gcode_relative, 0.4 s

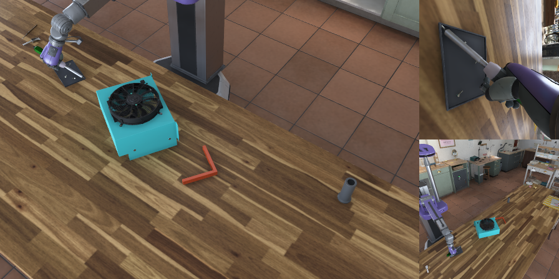R 671 -144 24, -21 -50 -84, 91 22 -36, 0, tips 36 64 103, 19 32 74, 5 29 74, -9 26 68, -20 28 64. Base. Camera 1497 1298 1344, -52 -37 -77, -59 81 0

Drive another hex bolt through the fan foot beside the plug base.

G91 G1 X7.2 Y3.1 Z0.0 A1.7 B-5.9 C3.6 S0.0
